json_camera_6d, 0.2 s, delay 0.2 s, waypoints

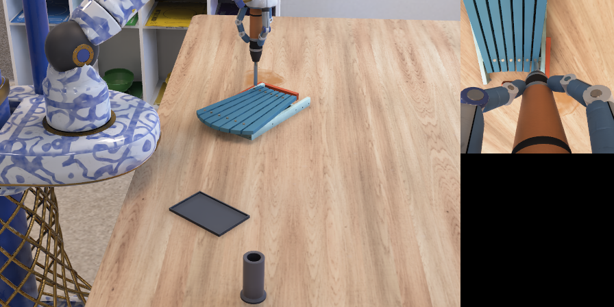R 72 -311 2065, -5 89 46, -36 -45 82, 29, tips 0 -23 146, 24 8 146, -13 14 144. Base. Camera 903, 0 -88 -48
{"arm": {"position": [0.072, -0.311, 2.065], "rotation": [-0.930, 0.125, -0.347, -0.365, -0.445, 0.818], "gripper": 0.029, "thumb": [0.000, -0.023, 0.146], "index": [0.024, 0.008, 0.146], "middle": [-0.013, 0.014, 0.144]}, "base": [0.000, 0.000, 0.000]}

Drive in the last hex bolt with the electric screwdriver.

{"arm": {"position": [0.069, -0.308, 2.062], "rotation": [-0.930, 0.128, -0.345, -0.365, -0.436, 0.823], "gripper": 0.014, "thumb": [-0.001, 0.000, 0.135], "index": [-0.005, -0.008, 0.128], "middle": [0.009, -0.003, 0.128]}, "base": [0.000, 0.000, 0.000]}
